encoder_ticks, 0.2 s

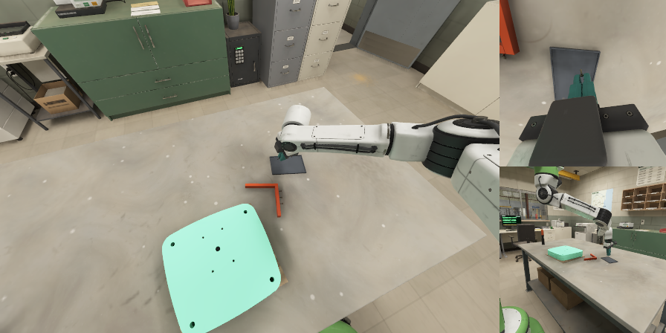R joints 54 72 -113 94 61 -66 -41, 874 -109 811, 14 -3 -99, 99 2 14, 6. Torso joints 478. Base. Head -20 56. Camera 509 171 1387, 52 -19 -83, -34 -94 0
2663,2868,762,3119,2743,1299,1587,6,478,0,0,2048,1822,2686

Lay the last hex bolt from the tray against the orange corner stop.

2714,2875,744,3244,2699,1254,1706,0,477,0,0,2048,1823,2686
